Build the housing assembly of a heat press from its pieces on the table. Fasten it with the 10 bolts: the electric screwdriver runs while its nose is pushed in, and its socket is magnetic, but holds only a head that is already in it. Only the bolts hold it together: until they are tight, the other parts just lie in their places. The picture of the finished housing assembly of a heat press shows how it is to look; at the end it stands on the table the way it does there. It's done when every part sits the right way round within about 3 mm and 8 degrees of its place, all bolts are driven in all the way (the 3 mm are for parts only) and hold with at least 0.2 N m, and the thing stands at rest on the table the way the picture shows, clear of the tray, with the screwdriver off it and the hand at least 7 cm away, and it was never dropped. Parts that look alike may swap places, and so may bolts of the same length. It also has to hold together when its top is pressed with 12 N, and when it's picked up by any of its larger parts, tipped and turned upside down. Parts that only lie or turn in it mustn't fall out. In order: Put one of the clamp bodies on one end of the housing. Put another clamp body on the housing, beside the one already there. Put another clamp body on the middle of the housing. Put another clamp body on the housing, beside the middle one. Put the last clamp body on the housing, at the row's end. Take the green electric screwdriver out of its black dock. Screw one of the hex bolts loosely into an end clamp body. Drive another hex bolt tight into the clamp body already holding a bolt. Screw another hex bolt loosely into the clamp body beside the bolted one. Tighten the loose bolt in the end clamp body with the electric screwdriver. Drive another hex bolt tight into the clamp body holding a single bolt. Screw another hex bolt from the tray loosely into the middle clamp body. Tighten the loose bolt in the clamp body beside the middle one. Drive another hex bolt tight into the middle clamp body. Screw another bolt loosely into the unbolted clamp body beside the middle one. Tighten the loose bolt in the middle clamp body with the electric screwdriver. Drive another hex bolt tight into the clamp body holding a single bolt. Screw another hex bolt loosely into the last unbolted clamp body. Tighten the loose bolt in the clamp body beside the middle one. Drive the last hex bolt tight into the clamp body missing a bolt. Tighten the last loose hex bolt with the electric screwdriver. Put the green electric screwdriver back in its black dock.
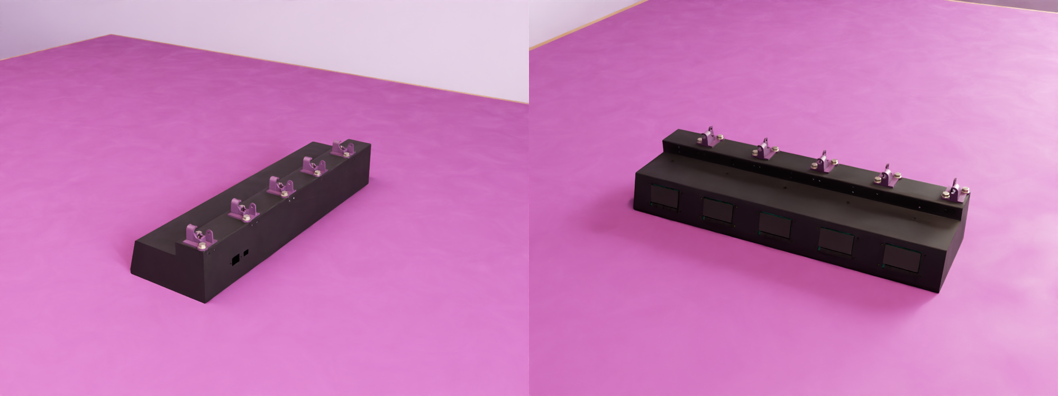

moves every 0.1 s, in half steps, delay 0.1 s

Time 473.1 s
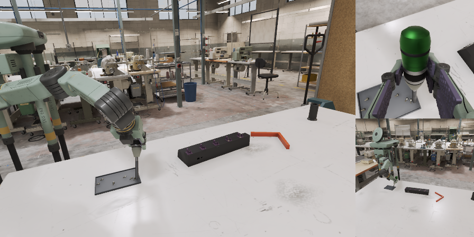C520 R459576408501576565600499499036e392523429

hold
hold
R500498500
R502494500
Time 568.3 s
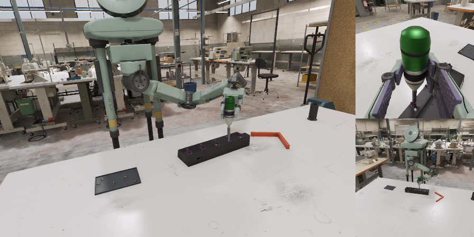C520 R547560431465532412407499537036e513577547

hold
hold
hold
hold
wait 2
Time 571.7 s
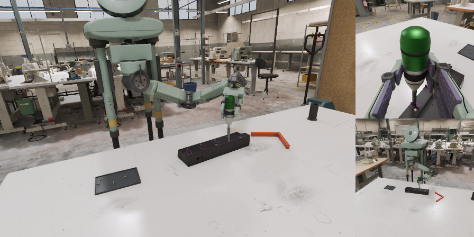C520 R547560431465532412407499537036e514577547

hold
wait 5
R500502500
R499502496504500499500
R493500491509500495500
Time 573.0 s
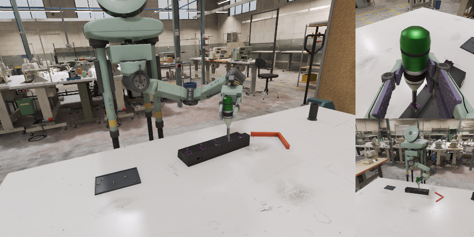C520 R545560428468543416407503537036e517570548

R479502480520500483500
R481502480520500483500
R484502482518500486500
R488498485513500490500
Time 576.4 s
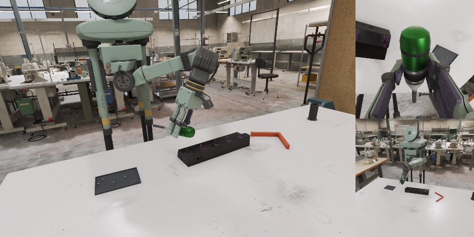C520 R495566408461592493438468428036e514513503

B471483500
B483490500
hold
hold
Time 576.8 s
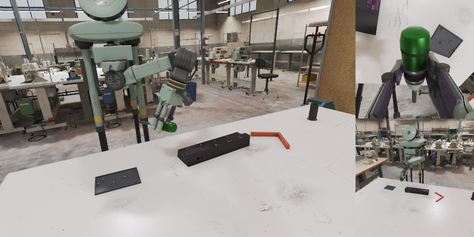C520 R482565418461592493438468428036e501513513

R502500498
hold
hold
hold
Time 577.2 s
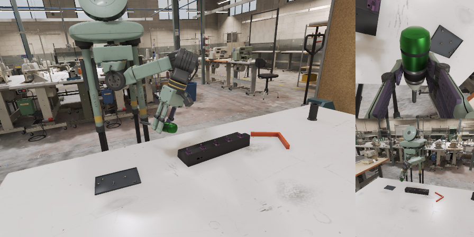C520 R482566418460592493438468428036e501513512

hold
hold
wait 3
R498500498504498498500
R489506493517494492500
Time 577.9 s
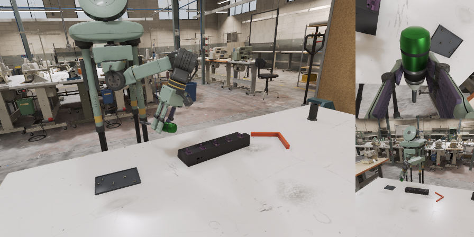C520 R482566418461592493439468428036e501513512

R478512487530488484500
R469518478540478479500
R464522474541470475500
R458526473541460473500
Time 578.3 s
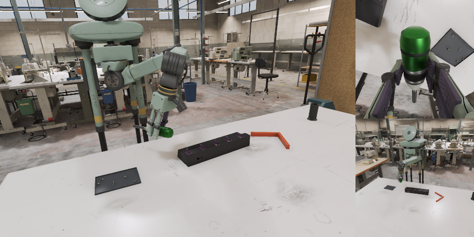C520 R477570414472595512447495416036e496508500

R456526471539452471500
R456526471534444469500
R456526471530436468500
R463526477524434467500
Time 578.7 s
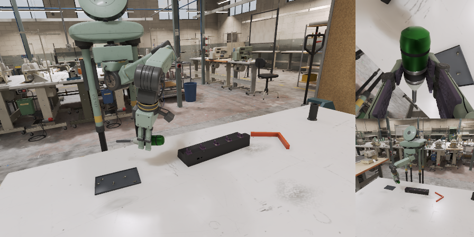C520 R467576408485594531486529405036e485505480

R469526480520432467500
R471526481518428465500
R478526485514434468500
R485526490507458479500
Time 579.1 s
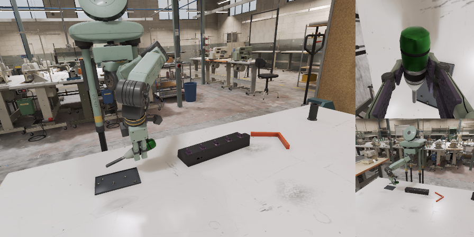C520 R460582403490591539543540419036e476506468

R491524495503482492500
R496514499
hold
hold
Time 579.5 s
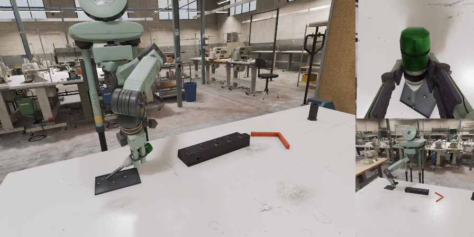C520 R459587402490591540556538427036e473508465

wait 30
R498498498
R491500495500502498500
R485504492
R485506490
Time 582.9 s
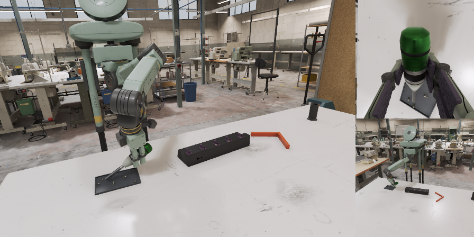C520 R458587402491591540556538426036e473508464

R487506494500502500500
R494502497
hold
hold
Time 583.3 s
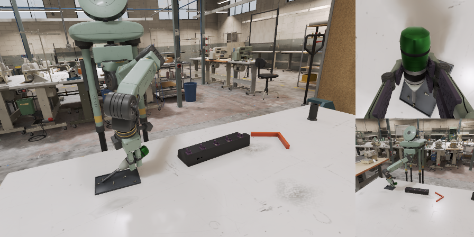C520 R455589400492591540555538425036e471509462

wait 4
R500500500
hold
R500500500
hold
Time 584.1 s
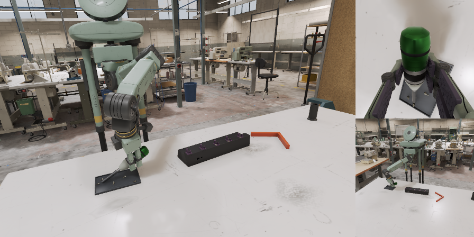C520 R455589400492591540555538425036e471509462

R500500500
R500502500
R500498500
hold
hold
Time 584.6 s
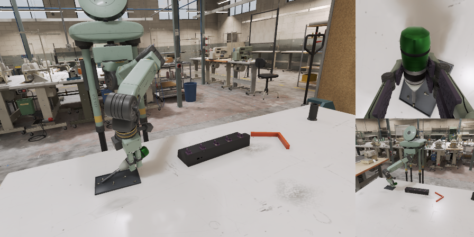C520 R455589400492591540555538425036e471509462

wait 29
R498498498
R496498497
R493500495
R491500495
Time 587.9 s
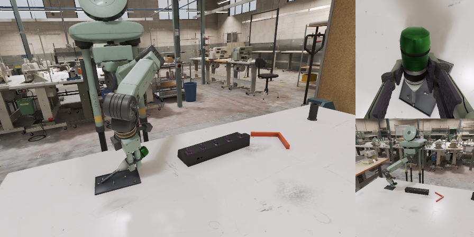C520 R455589400492591540555538425036e471509462

hold
R496498499
R496498499
hold
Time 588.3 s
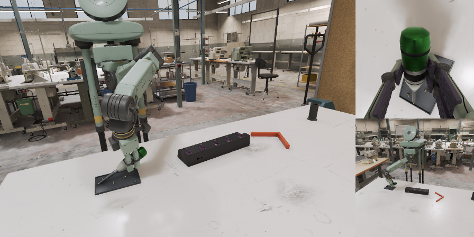C520 R454589399492591540555538425036e470510461

R498498500
R496498499
hold
hold
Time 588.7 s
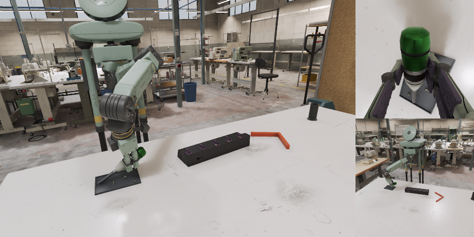C520 R453589399492591540555538425036e470510461

hold
R502498500
R506496501
R511494505502498500500
R515494508504498501500
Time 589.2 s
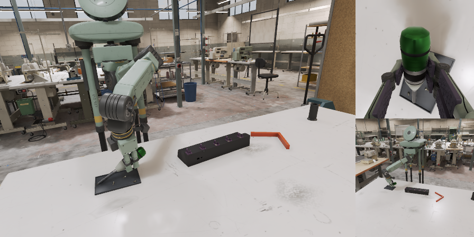C520 R453589399492591540555538425036e470510461

R517496508504498501500
R513498506502498502500
hold
hold
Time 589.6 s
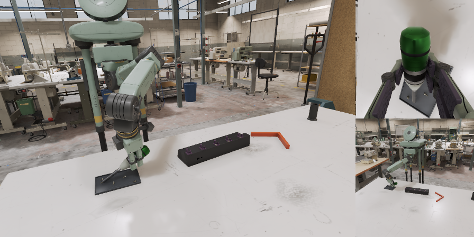C520 R456588401490590542556540427036e471510462

hold
hold
hold
hold
hold
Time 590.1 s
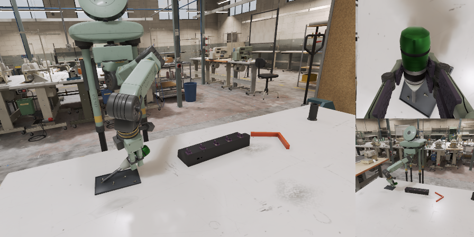C520 R456588401490590542556540427036e471510462

hold
hold
hold
hold
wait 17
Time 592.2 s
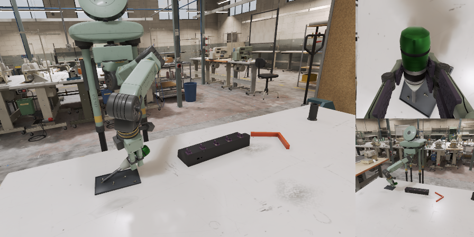C520 R456588401490590542556540427036e471510462

hold
hold
hold
hold
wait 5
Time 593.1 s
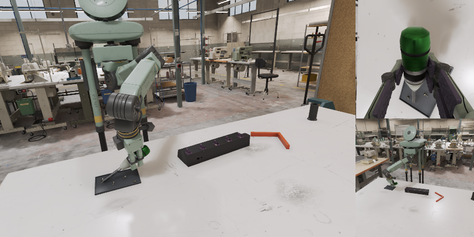C520 R456588401490590542556540427036e471510462

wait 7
R506490501
R519476506496504502500
R532464512487516510500
R542462517472532520500e557476567
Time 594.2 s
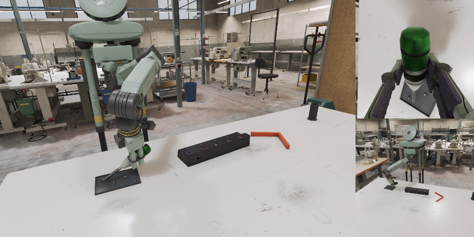C520 R458586401490590541554540426036e472509463

R549466518463542523500e574490589
R555468519459546523500e577506599
R557468519458546519500e571520598
R557468517458546515500
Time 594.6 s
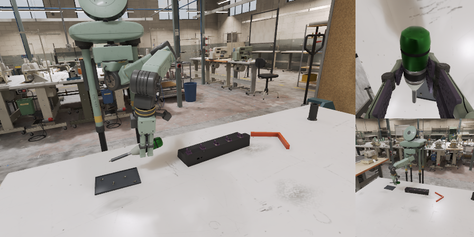C520 R469579405485597520524524406036e487506482

R557468519457548514500
R557470521455548510500
R555472521454546506500
R555472521454548502500
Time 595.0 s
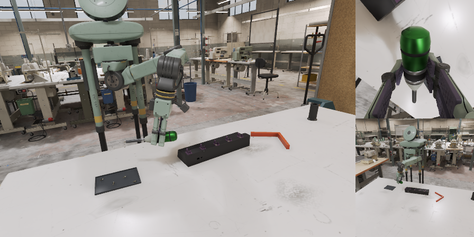C520 R481572409478597494487491401036e498510503

R557472523452548500500
R555472523453546496500
R557472523451544492500
R557472521450542490500
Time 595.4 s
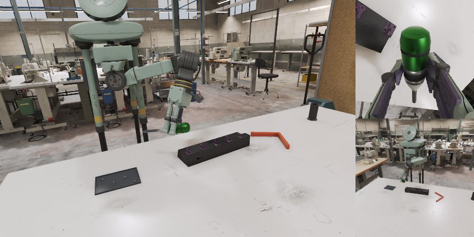C520 R494566414472591469454459422036e504520523

R559474523450542486500
R557476521450540484500
R555476521449536482500
R555476521447534479500
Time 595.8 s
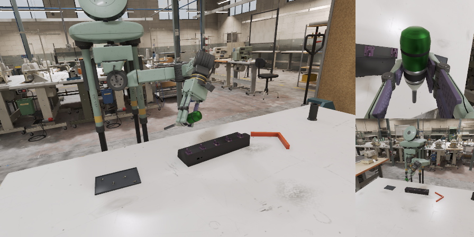C520 R507561419467577446429442461036e505535537

R555478521446532475500
R559478523446530473500
R559478521446526471500
R555480521448524468500
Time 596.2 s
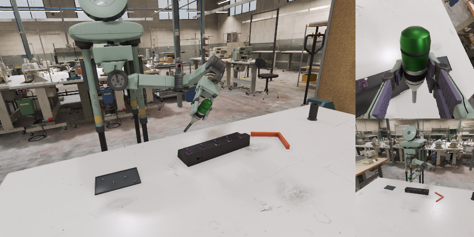C520 R519556424464557427414450504036e502551544

R553480521445520467500
R549484520445518467500
R545490518454514470500
R534498514474506483500
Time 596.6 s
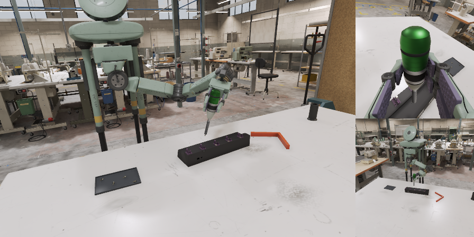C520 R531552428462533414408481533036e499566544

R523502509489502493500
hold
hold
hold
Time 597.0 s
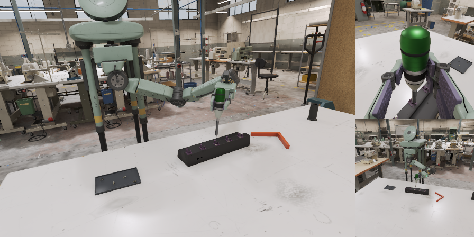C520 R537552431462525411408493538036e498569542

hold
hold
hold
hold
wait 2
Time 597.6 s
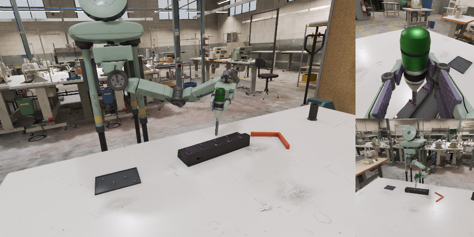C520 R537552430462525411408493538036e498569542

hold
hold
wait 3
R502502500
R502506500
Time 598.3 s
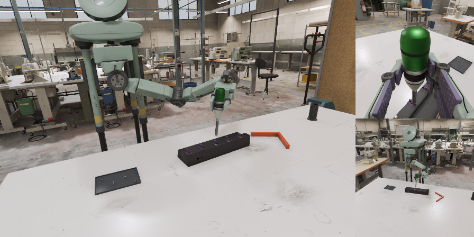C520 R537552430462525411408493538036e498569542

R502508500
R502510502
R502510500
R502508500
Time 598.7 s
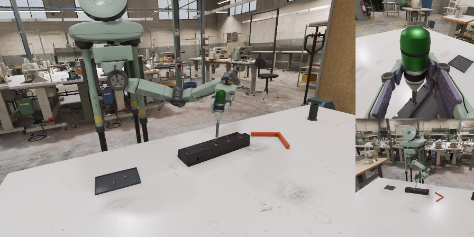C520 R537554430462525411408493538036e498570542

R502508500
R500508500
R500508500
R500506500
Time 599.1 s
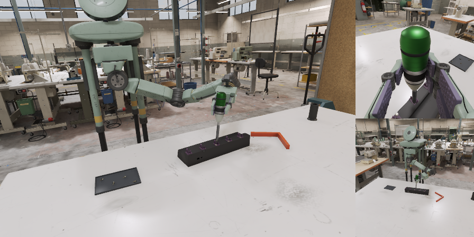C520 R538556430462525411408493538036e497571542

R500504500
R500502500
R500502500
R500502500
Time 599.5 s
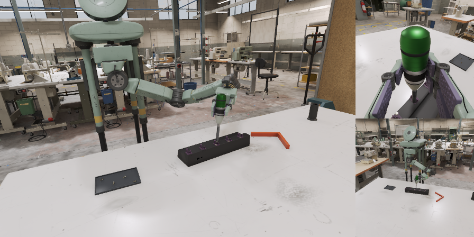C520 R538558430462525411408493538036e497571542

R498502500
hold
R500500502
hold
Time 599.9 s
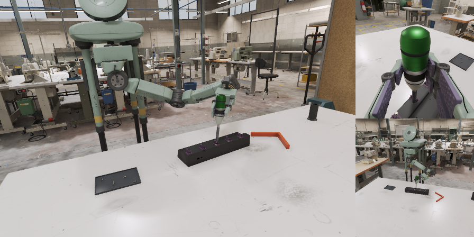C520 R537558430462525411408493538036e497572542

R500502500
hold
R500500500
R500500500
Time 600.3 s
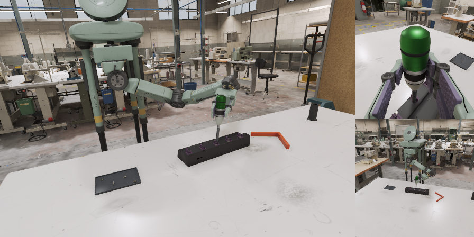C520 R538559430462525411408493538036e497572542

R500502500
hold
R500498500
hold
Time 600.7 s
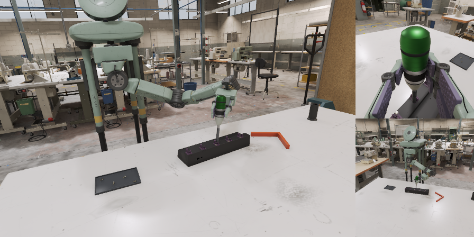C520 R538559430462525411408493538036e497572542

hold
hold
hold
hold
hold
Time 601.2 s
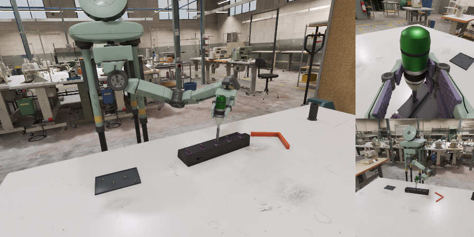C520 R538559430462525411408493538036e497572542

hold
R498500502
hold
R498500502
R498500500
R498500500
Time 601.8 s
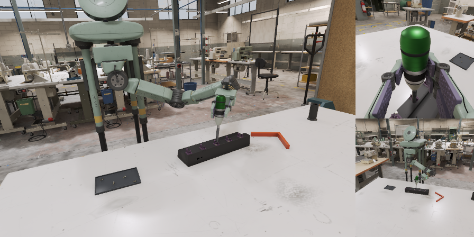C520 R537559430462525411408493538036e497573542

hold
hold
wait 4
R498500502
R500500502
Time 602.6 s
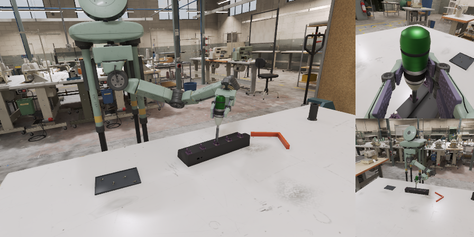C520 R537559430462525411408493538036e496573542

hold
hold
R502500500
hold
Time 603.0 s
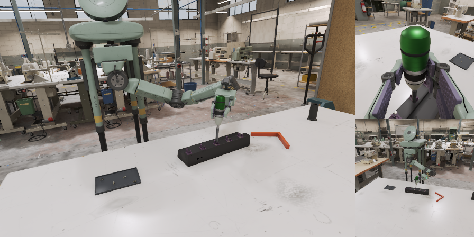C520 R537559430462525411408493538036e496573542

R500500498
hold
R498500500
R498498500
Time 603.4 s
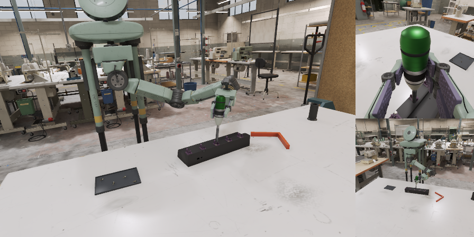C520 R537559430462525411408492538036e497573542

R498498502
R500500502500500500500
hold
hold
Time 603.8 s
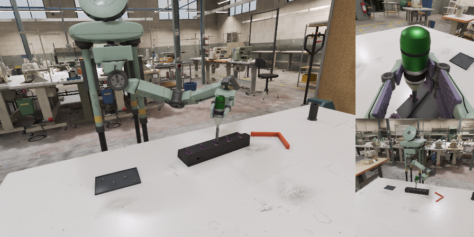C520 R537559430462525411408493538036e496573542

R500498500
hold
hold
Re496514488
hold
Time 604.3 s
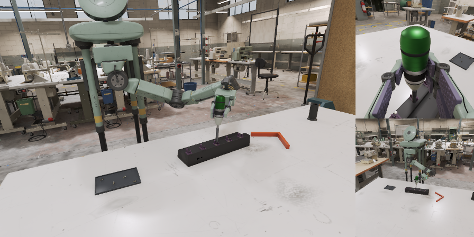C520 R537559430462525411408493538036e496573542

R500500500
hold
R500502500
R500504500
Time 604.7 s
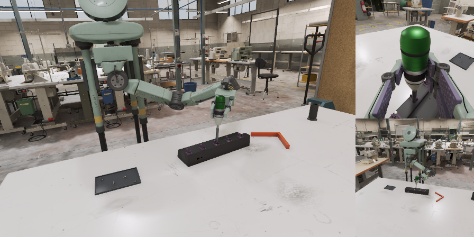C520 R537559430462525411408493538036e496575541

R500506500
R500508500
hold
R500508500
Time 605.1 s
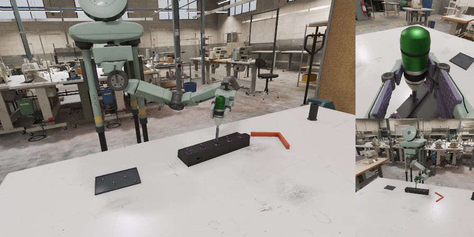C520 R537560430462525411408493538036e496575541

hold
hold
hold
hold
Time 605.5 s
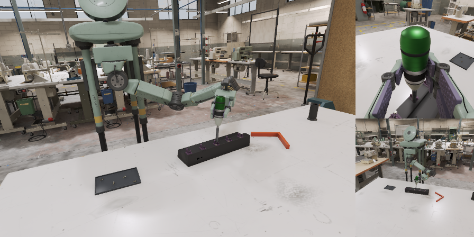C520 R537560430462524411408493538036e496575541

hold
hold
hold
R502508500
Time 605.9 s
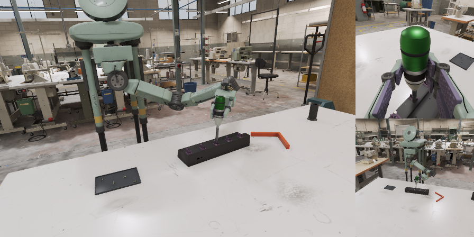C520 R537560430462524411408493538036e496575541

hold
hold
hold
hold
